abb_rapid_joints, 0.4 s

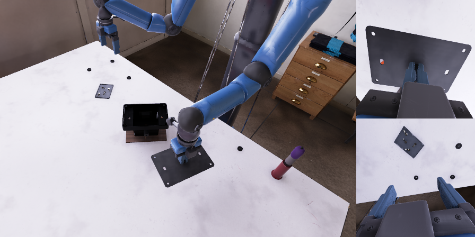R joints 44 14 101 0 -114 -44, 388 -512 237, 0 0 -100, 0 -100 0, 94. L joints -9 24 68 0 -93 77, 576 140 146, -1 0 -100, 93 -37 -1, 7. Torso joints 804. Base. Camera 937 348 835, -54 -38 -75, -65 75 9
T_ROB_R: MoveAbsJ [43.9,13.7,100.5,0.0,-114.2,-44.0], vmax, fine, tool0;
T_ROB_R: g_MoveTo 94.0;
T_ROB_L: MoveAbsJ [-8.7,24.4,68.2,0.1,-93.0,77.1], vmax, fine, tool0;
T_ROB_L: g_MoveTo 7.5;
Set_torso [803.9];
Set_base [0.0,0.0,0.0];

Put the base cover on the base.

T_ROB_R: MoveAbsJ [44.0,13.6,100.5,0.0,-114.2,-44.0], vmax, fine, tool0;
T_ROB_L: MoveAbsJ [-19.3,28.0,62.9,0.4,-91.1,81.0], vmax, fine, tool0;
T_ROB_L: g_MoveTo 0.0;
Set_base [-0.1,0.1,0.0];
